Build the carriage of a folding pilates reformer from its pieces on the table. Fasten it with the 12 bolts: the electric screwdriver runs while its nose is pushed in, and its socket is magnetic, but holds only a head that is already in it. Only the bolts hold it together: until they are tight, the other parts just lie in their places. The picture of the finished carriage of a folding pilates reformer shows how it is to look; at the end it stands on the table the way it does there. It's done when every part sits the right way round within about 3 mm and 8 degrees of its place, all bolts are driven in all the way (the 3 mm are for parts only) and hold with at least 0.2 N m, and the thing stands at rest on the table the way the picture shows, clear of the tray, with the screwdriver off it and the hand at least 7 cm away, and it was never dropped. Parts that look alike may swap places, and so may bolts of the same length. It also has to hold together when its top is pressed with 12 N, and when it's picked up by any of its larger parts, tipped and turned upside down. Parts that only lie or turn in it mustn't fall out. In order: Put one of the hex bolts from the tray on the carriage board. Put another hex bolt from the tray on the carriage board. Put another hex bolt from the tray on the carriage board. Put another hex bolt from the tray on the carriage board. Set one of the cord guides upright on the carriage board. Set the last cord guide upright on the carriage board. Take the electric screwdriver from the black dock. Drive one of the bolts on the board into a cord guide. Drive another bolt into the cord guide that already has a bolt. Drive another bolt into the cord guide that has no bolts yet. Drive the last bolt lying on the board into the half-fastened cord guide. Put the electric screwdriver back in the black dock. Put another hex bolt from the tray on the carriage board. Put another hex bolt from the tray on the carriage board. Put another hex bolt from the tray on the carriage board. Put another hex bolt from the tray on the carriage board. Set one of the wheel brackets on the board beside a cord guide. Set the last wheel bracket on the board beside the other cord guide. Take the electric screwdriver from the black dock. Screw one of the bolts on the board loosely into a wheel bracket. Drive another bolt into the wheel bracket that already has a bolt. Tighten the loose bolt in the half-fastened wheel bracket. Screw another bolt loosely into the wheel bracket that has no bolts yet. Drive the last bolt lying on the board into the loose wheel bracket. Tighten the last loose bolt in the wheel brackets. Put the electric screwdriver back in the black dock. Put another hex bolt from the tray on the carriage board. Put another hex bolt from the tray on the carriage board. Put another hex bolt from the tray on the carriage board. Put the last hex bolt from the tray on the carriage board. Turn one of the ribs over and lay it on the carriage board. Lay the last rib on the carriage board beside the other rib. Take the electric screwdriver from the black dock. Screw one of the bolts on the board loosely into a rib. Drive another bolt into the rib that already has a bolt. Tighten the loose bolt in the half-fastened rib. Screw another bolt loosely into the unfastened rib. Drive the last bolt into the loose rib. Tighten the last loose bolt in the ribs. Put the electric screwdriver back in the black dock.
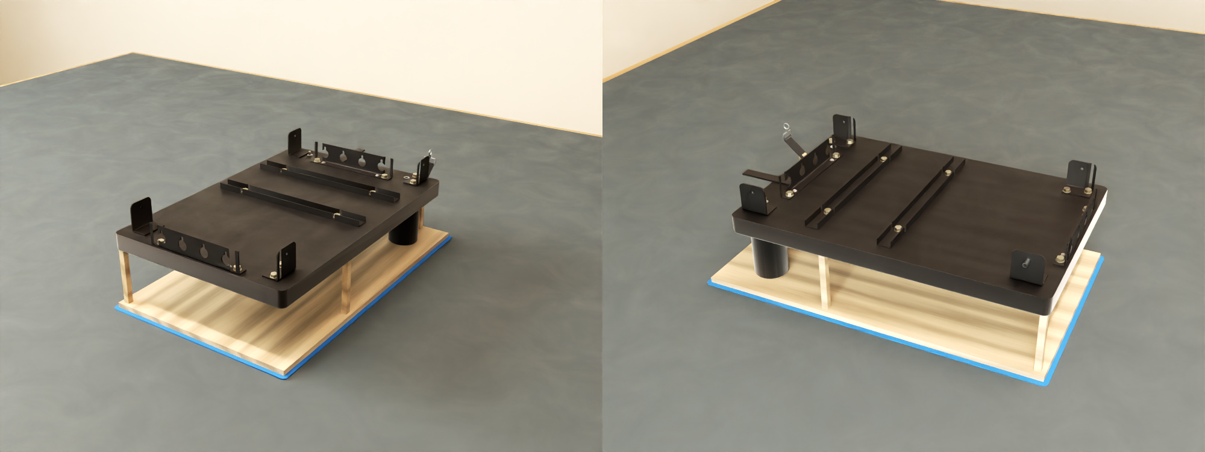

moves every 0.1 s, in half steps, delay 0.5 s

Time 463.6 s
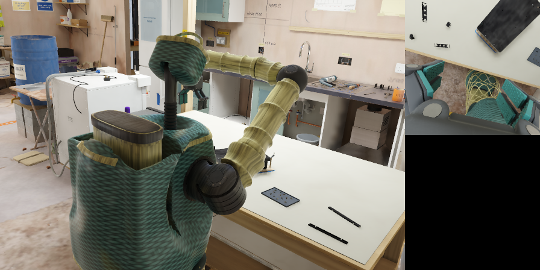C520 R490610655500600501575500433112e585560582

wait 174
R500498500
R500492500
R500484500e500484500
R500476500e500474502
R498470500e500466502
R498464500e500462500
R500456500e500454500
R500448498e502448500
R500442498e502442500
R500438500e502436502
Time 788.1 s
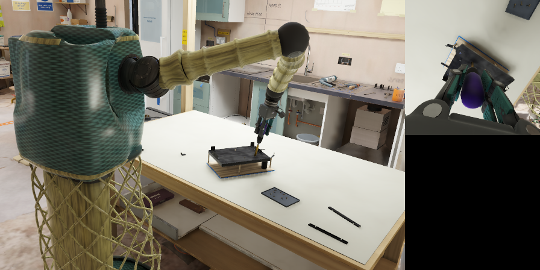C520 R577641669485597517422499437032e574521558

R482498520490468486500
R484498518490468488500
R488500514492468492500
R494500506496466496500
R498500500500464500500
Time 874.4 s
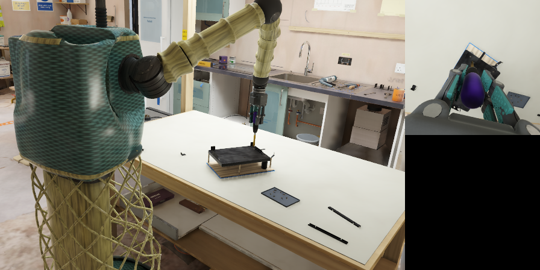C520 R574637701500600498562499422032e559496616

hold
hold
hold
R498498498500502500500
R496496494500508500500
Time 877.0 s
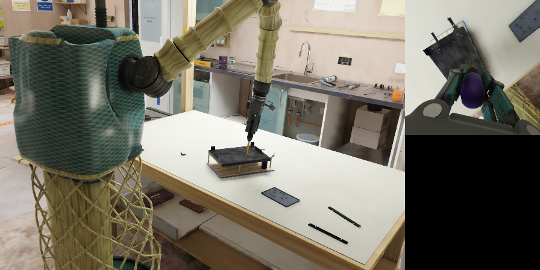C520 R564637664487599506463501407032e554481594

hold
hold
hold
hold
hold
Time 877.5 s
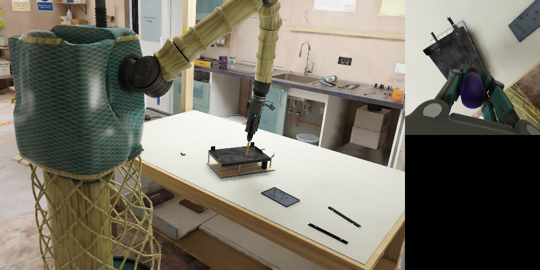C520 R563637664488599506463501407032e553481594

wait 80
R502498500
R510496498504500504500
R516496494506500510500
R520500490506500514500
R520504492506500512500
R516504496504500508500
R508502498502500504500
hold
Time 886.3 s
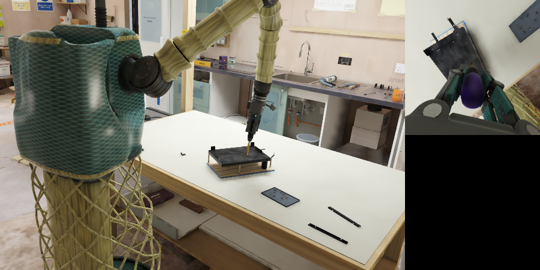C520 R565636664485599508463502407032e557485587

hold
hold
hold
hold
hold
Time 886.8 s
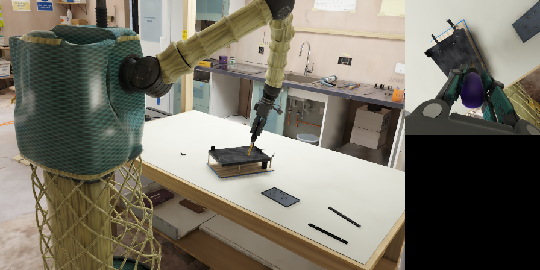C520 R570638662477597511463502407032e562492578

hold
hold
hold
hold
hold
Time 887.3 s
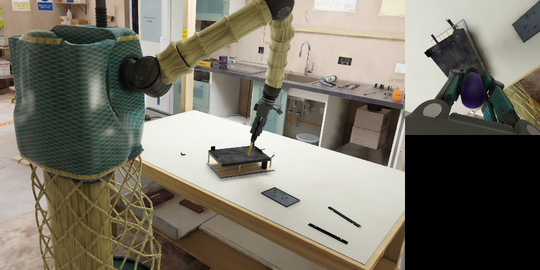C520 R569638662477597511463502407032e562492578

hold
R496498502500500502500
R492502506498500502500
R488506510496500502500
R486508516494500502500
R488508514
R492506504
R496502500500500502500
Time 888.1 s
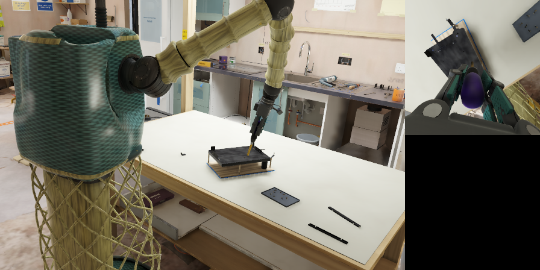C520 R569638663477597511463502407032e563493579

hold
R500498500
hold
hold
hold
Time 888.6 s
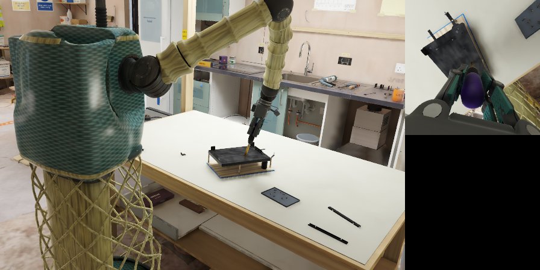C520 R566641665475597508463498407032e564494584

hold
hold
hold
hold
hold
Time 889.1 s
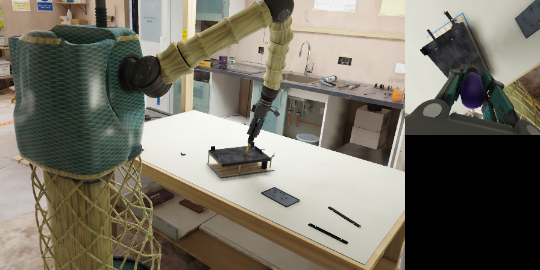C520 R567641665475596508463498407032e564494583

hold
R498498500
R498500500
R498502500
R498502500
R498502500
R498500500500502500500
R498500500498508500500
R502500500498516504500
R514504496498522512500
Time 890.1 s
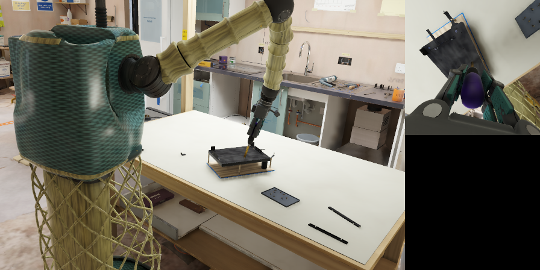C520 R567641665475596508463498407032e564495584

R524508492500524520500
R526512490500526524500
R526514492500526524500
R522514494496528522500
R516512496496522516500
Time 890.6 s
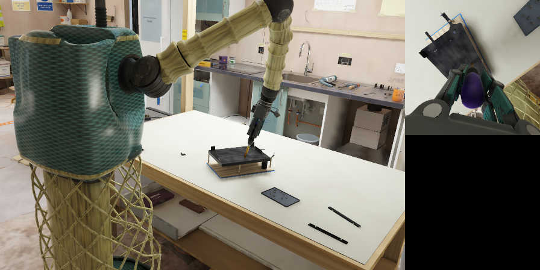C520 R567642665473596508456495411032e565497582

R506506498504498504500
R498502500514476494500
R496500500516468490500
R498500500518466490500
R500502500518466492500
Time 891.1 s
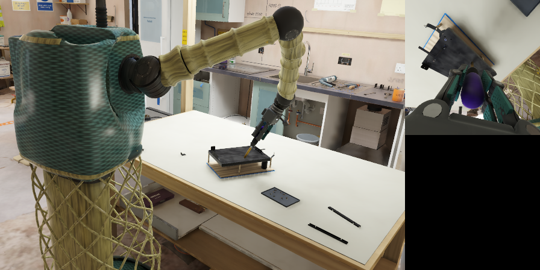C520 R574645662454587515438481424032e572512571

R500502500518466494500
R500500500518466492500
R498500500516466492500
R498500500516468492500
R498500500518468492500
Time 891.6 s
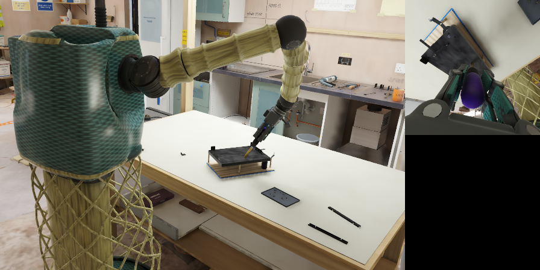C520 R575645662453587516457493410032e574518564

R498500500518466492500
R498500500512474494500
R498500502500500498500
R496498502488522502500
R496498502484532502500
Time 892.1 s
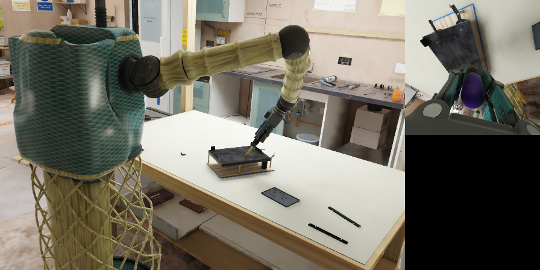C520 R575645662453587515488510401032e576526558

R494498502484532502500
R494496502482532502500
R490496504482532500500
R484492506482532494500
R478490508482528488500
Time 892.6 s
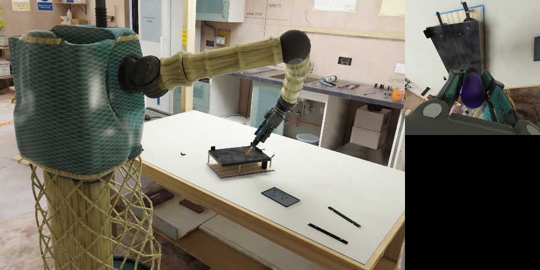C520 R575645662453587515491512401032e576525558

R476488510484524486500
R476490510488518484500
R476492508492502482500
R478492508498488482500
R478494508500480482500
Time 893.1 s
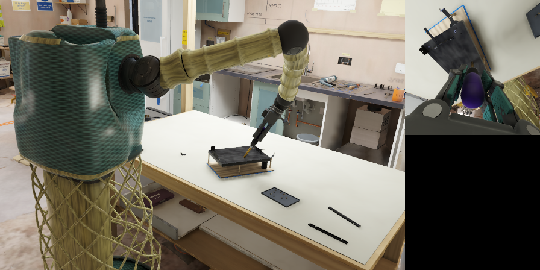C520 R572644663459590514461497408032e573514566

R480494506500480484500
R488496504500490490500
hold
hold
hold
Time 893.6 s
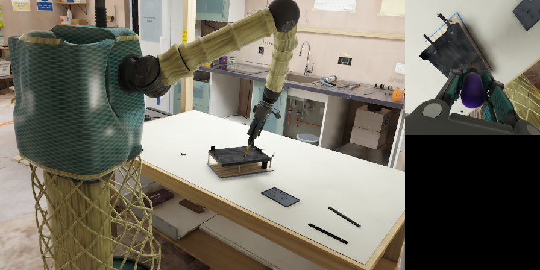C520 R566642665475596508457496410032e566499579

Re599784283
hold
hold
hold
hold
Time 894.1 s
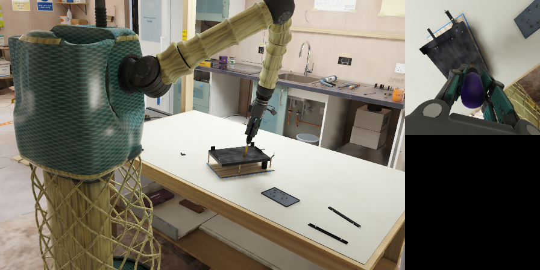C520 R564641666479598506463498407032e565496582

R514502494502504498500
R500498502
R494494504
R492488504
R492482502
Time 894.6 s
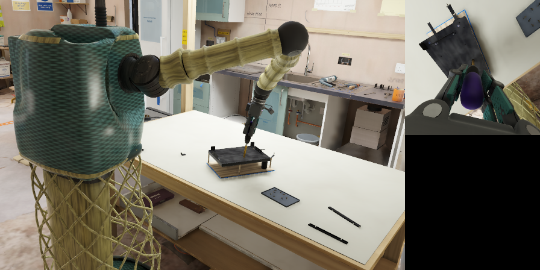C520 R563641667478597506464498407032e577532554

R494480502
R496484500498500498500
R498484500498500492500
R496484500496500486500
R488484504494500482500
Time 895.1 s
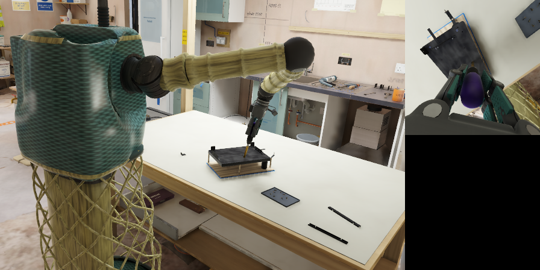C520 R564640666480598507463499407032e577530555

R480484508492500482500
R480488506494500484500
R484494504496500490500
hold
hold
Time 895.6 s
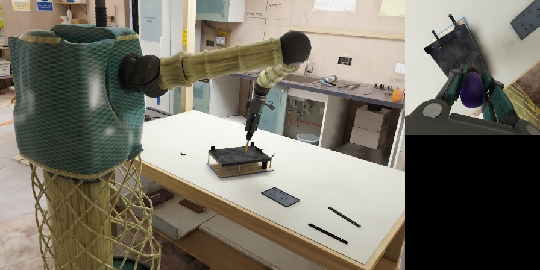C520 R563636666488599504463499407032e576524558

hold
hold
hold
R494494502500500498500
hold
